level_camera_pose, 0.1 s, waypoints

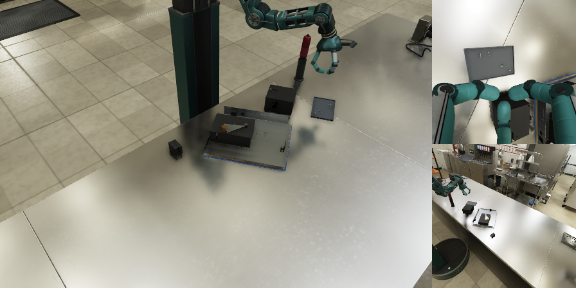R 460 770 1221, 1 92 -40, -77 -25 -59, 15, tips 0 -16 137, 14 8 137, -13 8 137. Base. Camera 932, 0 69 72, 100 0 0
R615693555501592460423475441015t500500500i500500500m500500500 B500500500

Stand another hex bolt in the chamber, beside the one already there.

R621691554496597476405489471015i500499500
